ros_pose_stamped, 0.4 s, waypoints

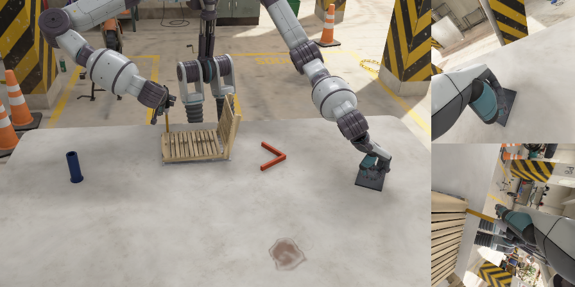R 241 -264 156, -15 89 -44, -96 -24 -16, 0, tips 86 117 97, 31 58 100, 6 49 86. L 874 231 27, 10 -8 -99, -13 -99 7, 0, tips 24 -51 133, 28 -67 135, 9 -54 84. Base. Camera 1711 -815 966, -75 37 -54, 44 90 0
right_pose: {position: {x: 0.2407, y: -0.2639, z: 0.1560}, orientation: {x: -0.696, y: 0.486, z: 0.370, w: 0.377}}
right_gripper: {position: 0.0000}
right_thumb: {thumb_x: 0.0855, thumb_y: 0.1170, thumb_z: 0.0975}
right_index: {index_x: 0.0314, index_y: 0.0576, index_z: 0.1002}
right_middle: {middle_x: 0.0065, middle_y: 0.0485, middle_z: 0.0863}
left_pose: {position: {x: 0.8738, y: 0.2314, z: 0.0273}, orientation: {x: 0.996, y: -0.061, z: 0.052, w: 0.037}}
left_gripper: {position: 0.0000}
left_thumb: {thumb_x: 0.0242, thumb_y: -0.0505, thumb_z: 0.1328}
left_index: {index_x: 0.0277, index_y: -0.0665, index_z: 0.1347}
left_middle: {middle_x: 0.0089, middle_y: -0.0543, middle_z: 0.0843}
base: {forward: 0.0000, left: 0.0000, turn_left: 0.000}

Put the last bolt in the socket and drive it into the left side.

right_pose: {position: {x: 0.2415, y: -0.2662, z: 0.1592}, orientation: {x: -0.690, y: 0.482, z: 0.378, w: 0.385}}
right_thumb: {thumb_x: 0.0833, thumb_y: 0.1176, thumb_z: 0.0983}
right_index: {index_x: 0.0313, index_y: 0.0576, index_z: 0.0958}
right_middle: {middle_x: 0.0074, middle_y: 0.0511, middle_z: 0.0809}
left_pose: {position: {x: 0.8599, y: 0.2123, z: 0.0442}, orientation: {x: 0.993, y: -0.112, z: 0.031, w: 0.038}}
left_thumb: {thumb_x: 0.0242, thumb_y: -0.0533, thumb_z: 0.1316}
left_index: {index_x: 0.0280, index_y: -0.0642, index_z: 0.1334}
left_middle: {middle_x: 0.0088, middle_y: -0.0543, middle_z: 0.0844}
base: {forward: 0.0001, left: 0.0000, turn_left: 0.000}
